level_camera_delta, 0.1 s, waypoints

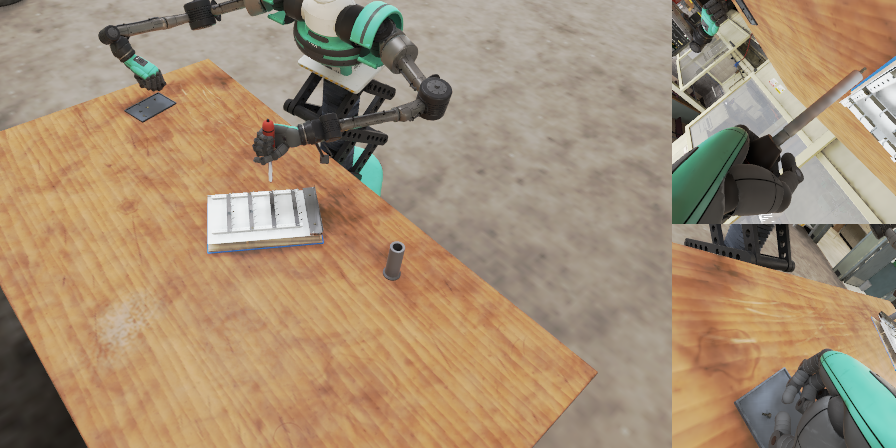R -577 1077 1577, -1 100 -4, 98 0 -20, 2, tips 17 34 106, 18 59 108, 6 43 74, -10 41 66, -21 39 60. L -162 927 1069, -63 11 -77, 75 -16 -64, 0, tips 35 -64 103, 20 -38 67, 6 -36 68, -9 -32 63, -22 -31 61. Base. Camera 1115, 4 74 67, 100 -6 0

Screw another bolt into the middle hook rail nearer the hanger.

R500500500500500500499t500500500i500500500m500500500r500500500l500500499 L502498490500500500500t499499499i500492489m500490492r499491492l501491487 B500500500
